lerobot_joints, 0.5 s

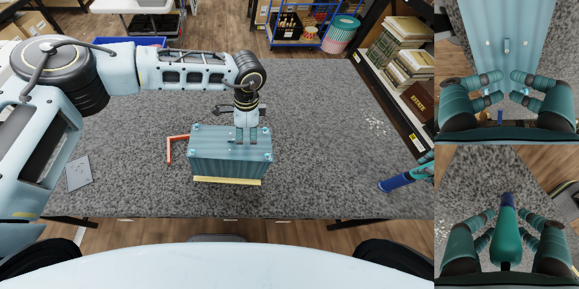R joints 65 92 -84 68 -82 73 20, 344 -664 927, 0 -1 -100, -70 71 -1, 37, tips 19 -26 131, 19 27 131, -19 26 131, -19 -27 131. L joints 97 4 -103 83 -80 71 73, 436 -93 990, -1 -14 -99, 100 -7 0, 8, tips 19 12 110, 19 -12 110, -19 -12 109, -19 12 109. Torso joints 751. Base. Head 0 58. Camera 122 -4 1436, 53 0 -85, 0 -100 0
{"right_j1.pos": 65.1, "right_j2.pos": 91.8, "right_j3.pos": -83.6, "right_j4.pos": 67.6, "right_j5.pos": -82.2, "right_j6.pos": 72.7, "right_j7.pos": 20.2, "right_grip.pos": 33, "right_thumb_x.pos": 18.6, "right_thumb_y.pos": -26.2, "right_thumb_z.pos": 131.2, "right_index_x.pos": 18.6, "right_index_y.pos": 26.6, "right_index_z.pos": 131.1, "right_middle_x.pos": -18.6, "right_middle_y.pos": 26.0, "right_middle_z.pos": 131.0, "right_ring_x.pos": -18.6, "right_ring_y.pos": -26.6, "right_ring_z.pos": 130.9, "left_j1.pos": 96.7, "left_j2.pos": 3.8, "left_j3.pos": -102.5, "left_j4.pos": 83.0, "left_j5.pos": -79.5, "left_j6.pos": 71.0, "left_j7.pos": 73.0, "left_grip.pos": 7, "left_thumb_x.pos": 18.6, "left_thumb_y.pos": 12.1, "left_thumb_z.pos": 109.5, "left_index_x.pos": 18.6, "left_index_y.pos": -12.0, "left_index_z.pos": 109.7, "left_middle_x.pos": -18.6, "left_middle_y.pos": -12.1, "left_middle_z.pos": 109.3, "left_ring_x.pos": -18.6, "left_ring_y.pos": 12.2, "left_ring_z.pos": 109.3, "t1.pos": 750.5, "forward.pos": 0.0, "left.pos": 0.0, "turn_left.pos": 0.0, "pan.pos": 0.1, "tilt.pos": 58.1}

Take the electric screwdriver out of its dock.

{"right_j1.pos": 64.5, "right_j2.pos": 91.4, "right_j3.pos": -84.1, "right_j4.pos": 67.2, "right_j5.pos": -81.8, "right_j6.pos": 71.8, "right_j7.pos": 20.1, "right_grip.pos": 32, "right_thumb_x.pos": 18.5, "right_thumb_y.pos": -26.4, "right_thumb_z.pos": 131.4, "right_index_x.pos": 18.6, "right_index_y.pos": 26.8, "right_index_z.pos": 131.2, "right_middle_x.pos": -18.6, "right_middle_y.pos": 26.0, "right_middle_z.pos": 130.8, "right_ring_x.pos": -18.6, "right_ring_y.pos": -26.7, "right_ring_z.pos": 130.9, "left_j1.pos": 96.7, "left_j2.pos": 3.8, "left_j3.pos": -102.5, "left_j4.pos": 83.1, "left_j5.pos": -79.5, "left_j6.pos": 71.0, "left_j7.pos": 73.0, "left_grip.pos": 7, "left_thumb_x.pos": 18.6, "left_thumb_y.pos": 11.3, "left_thumb_z.pos": 109.4, "left_index_x.pos": 18.6, "left_index_y.pos": -11.3, "left_index_z.pos": 109.6, "left_middle_x.pos": -18.6, "left_middle_y.pos": -11.6, "left_middle_z.pos": 109.1, "left_ring_x.pos": -18.6, "left_ring_y.pos": 12.3, "left_ring_z.pos": 109.3, "t1.pos": 750.5, "forward.pos": 0.0, "left.pos": 0.0, "turn_left.pos": 0.0, "pan.pos": 0.0, "tilt.pos": 58.0}
